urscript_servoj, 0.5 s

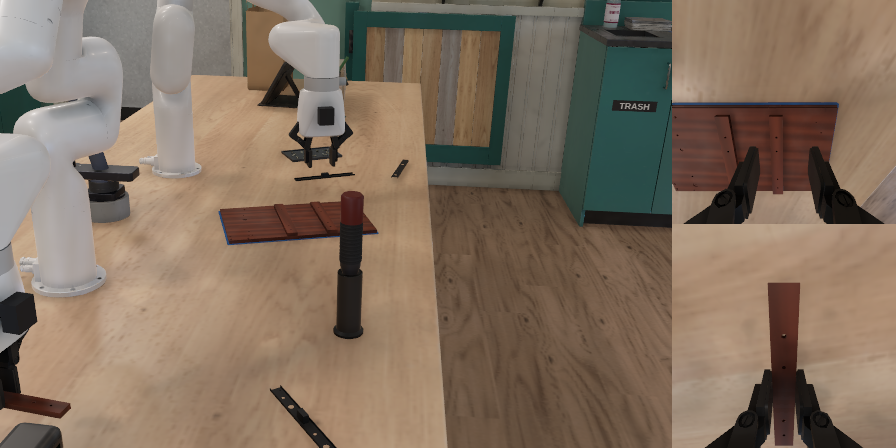R joints -28 12 -47 134 14 39 103, 167 -759 82, 0 -1 -100, 17 99 0, 20. L joints -17 8 46 129 -8 46 -36, 459 110 125, 0 0 -100, 95 33 0, 45. Camera 629 -1479 593, -8 93 -37, 100 9 2
servoj([-0.4953, 0.2080, -0.8287, 2.3349, 0.2505, 0.6760, 1.7979]) # right
rq_move(198) # right
servoj([-0.2946, 0.1334, 0.8110, 2.2467, -0.1390, 0.8058, -0.6356]) # left
rq_move(126) # left

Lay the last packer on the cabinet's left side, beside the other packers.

servoj([-0.4008, -0.0077, -0.7676, 2.5119, -0.0049, 0.6325, 1.3985]) # right
rq_move(255) # right
servoj([-0.4051, -0.2337, 0.6668, 2.3735, 0.1719, 0.9680, -1.0947]) # left
